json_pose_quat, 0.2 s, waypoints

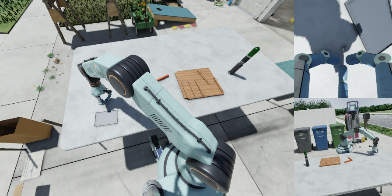R 405 413 27, -32 4 -95, -39 91 17, 13, tips 0 -15 132, 13 7 132, -13 7 132. Base. Head -14 62. Camera 41 194 650, 46 -11 -88, -24 -97 0
{"arm": {"position": [0.405, 0.413, 0.027], "rotation": [0.156, 0.210, -0.964, -0.053], "gripper": 0.013, "thumb": [0.000, -0.015, 0.132], "index": [0.013, 0.007, 0.132], "middle": [-0.013, 0.007, 0.132]}, "base": [0.000, 0.000, 0.000], "head": [-0.245, 1.081]}

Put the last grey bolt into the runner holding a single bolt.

{"arm": {"position": [0.401, 0.411, 0.024], "rotation": [0.156, 0.223, -0.961, -0.051]}, "head": [-0.247, 1.079]}
